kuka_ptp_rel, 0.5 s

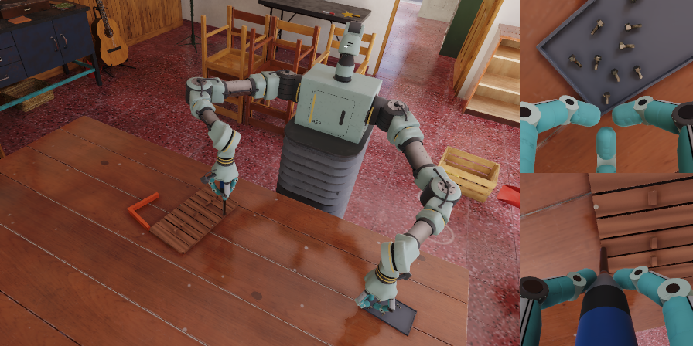R joints 95 43 -99 102 -121 103 -16, 501 -228 130, 0 -3 -100, -73 -68 2, 21, tips 0 -19 146, 15 8 146, -19 8 146. L joints 77 41 -86 63 -127 98 68, 599 363 31, 0 0 -100, 23 97 0, 14, tips 0 15 133, 13 -7 133, -13 -8 132. Torso joints 314. Base. Camera 1289 244 997, -71 -30 -64, -45 89 8

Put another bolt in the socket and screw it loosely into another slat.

R: PTP_REL {A1 -2.31, A2 0.48, A3 3.23, A4 -0.57, A5 -1.64, A6 2.67, A7 21.23}
R: GRIP(6.7)
R: SET_middle({middle_x 1.0, middle_y -1.0, middle_z -1.0})
